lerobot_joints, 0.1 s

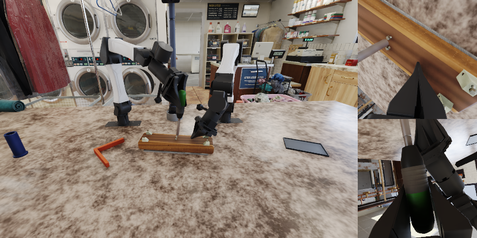R joints 49 -6 109 21 89 -1, 334 24 962, 53 65 -55, -77 63 0, 33. L joints 24 10 115 33 63 31, 335 69 821, 12 -55 -82, 1 83 -56, 0. Camera 922 -11 1167, -91 4 -41, 5 100 -1
{"right_j1.pos": 49.4, "right_j2.pos": -6.1, "right_j3.pos": 108.7, "right_j4.pos": 20.8, "right_j5.pos": 89.0, "right_j6.pos": -0.8, "right_grip.pos": 44, "left_j1.pos": 24.2, "left_j2.pos": 9.6, "left_j3.pos": 115.3, "left_j4.pos": 33.1, "left_j5.pos": 62.9, "left_j6.pos": 30.8, "left_grip.pos": 0}

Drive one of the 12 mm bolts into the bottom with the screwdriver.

{"right_j1.pos": 49.4, "right_j2.pos": -6.1, "right_j3.pos": 109.3, "right_j4.pos": 20.8, "right_j5.pos": 89.0, "right_j6.pos": -0.8, "right_grip.pos": 30, "left_j1.pos": 24.2, "left_j2.pos": 9.6, "left_j3.pos": 115.3, "left_j4.pos": 33.1, "left_j5.pos": 62.9, "left_j6.pos": 30.8, "left_grip.pos": 0}
